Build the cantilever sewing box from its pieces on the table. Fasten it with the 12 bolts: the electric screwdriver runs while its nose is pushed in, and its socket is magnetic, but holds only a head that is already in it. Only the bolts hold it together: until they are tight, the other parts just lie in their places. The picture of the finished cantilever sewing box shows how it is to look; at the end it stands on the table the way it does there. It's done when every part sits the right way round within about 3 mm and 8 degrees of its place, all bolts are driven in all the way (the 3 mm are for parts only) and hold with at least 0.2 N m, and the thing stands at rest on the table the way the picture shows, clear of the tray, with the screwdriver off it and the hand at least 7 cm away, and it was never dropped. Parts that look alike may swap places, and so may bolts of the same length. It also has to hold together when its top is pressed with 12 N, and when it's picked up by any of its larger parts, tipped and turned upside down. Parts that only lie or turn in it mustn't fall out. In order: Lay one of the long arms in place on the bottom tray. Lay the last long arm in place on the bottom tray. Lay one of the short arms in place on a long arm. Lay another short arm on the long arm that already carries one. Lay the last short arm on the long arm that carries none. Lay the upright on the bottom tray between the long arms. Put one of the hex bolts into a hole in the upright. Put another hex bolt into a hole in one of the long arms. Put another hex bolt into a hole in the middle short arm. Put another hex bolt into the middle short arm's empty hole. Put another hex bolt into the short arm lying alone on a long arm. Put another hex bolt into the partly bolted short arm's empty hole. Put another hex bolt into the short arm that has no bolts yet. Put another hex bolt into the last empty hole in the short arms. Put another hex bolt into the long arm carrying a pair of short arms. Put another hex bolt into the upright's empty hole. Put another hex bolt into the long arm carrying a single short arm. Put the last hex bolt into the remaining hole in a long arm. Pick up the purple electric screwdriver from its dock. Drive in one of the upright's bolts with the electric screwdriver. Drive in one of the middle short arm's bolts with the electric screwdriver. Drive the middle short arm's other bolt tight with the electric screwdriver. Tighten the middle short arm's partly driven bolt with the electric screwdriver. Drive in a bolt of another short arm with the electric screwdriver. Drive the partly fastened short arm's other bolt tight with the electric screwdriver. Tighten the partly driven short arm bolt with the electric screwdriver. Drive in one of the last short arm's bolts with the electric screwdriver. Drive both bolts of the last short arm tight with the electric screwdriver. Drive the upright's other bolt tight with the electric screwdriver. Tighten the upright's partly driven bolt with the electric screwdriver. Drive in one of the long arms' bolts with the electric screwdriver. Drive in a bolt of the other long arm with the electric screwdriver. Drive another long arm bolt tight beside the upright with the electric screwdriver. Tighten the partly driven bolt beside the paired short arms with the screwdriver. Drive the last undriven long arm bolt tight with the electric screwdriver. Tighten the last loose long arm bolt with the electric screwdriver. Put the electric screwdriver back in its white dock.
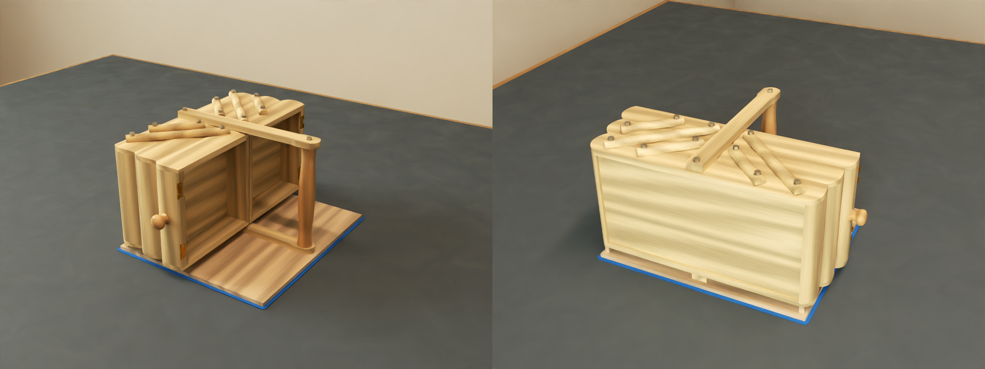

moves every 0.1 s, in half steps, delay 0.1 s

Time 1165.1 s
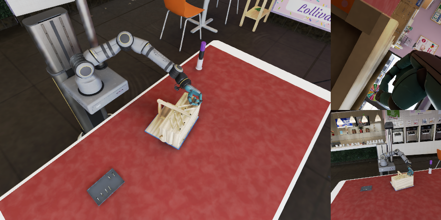C552 R547694411497534406600500497000t515534590i516543592m505536558e454647482

R499462498
R499474498
R499486498
hold
hold
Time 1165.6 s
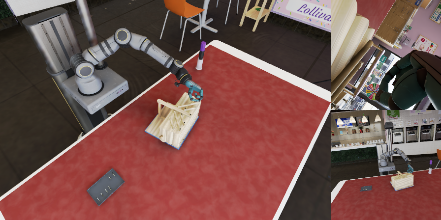C552 R547687411497535406600500496000t515534590i516543592m505536558e453642481

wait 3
B500502500
B502508500
B504519500
B506531500
B508542499
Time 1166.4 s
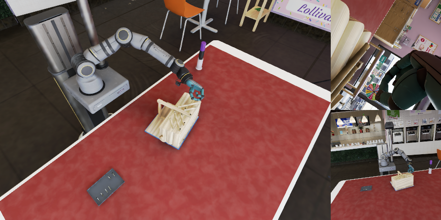C552 R549686412497535406600500496000t515534590i516543592m505536558e456642483

B510550499
R502500500 B512557499
B513563499
B513567499
B513567499
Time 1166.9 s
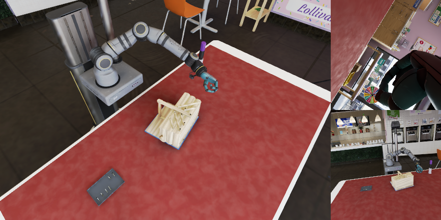C552 R571686428496535406600500496000t515534590i516543592m505536558e478642499

B514566499
B513563499
B512557499
B510549500
B508541500
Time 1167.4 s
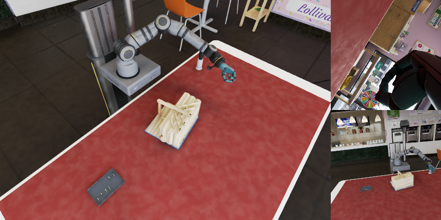C552 R599687448496534406600500496000t515534590i516543592m505536558e505642519

B506531500
B504519499
hold
hold
hold
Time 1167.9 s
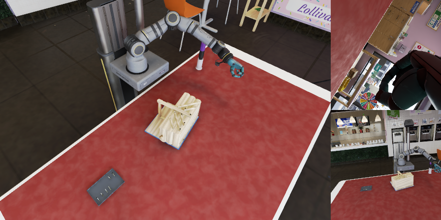C552 R611687456496534406600500496000t515534590i516543592m505536558e517642527

hold
hold
hold
hold
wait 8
R499498498
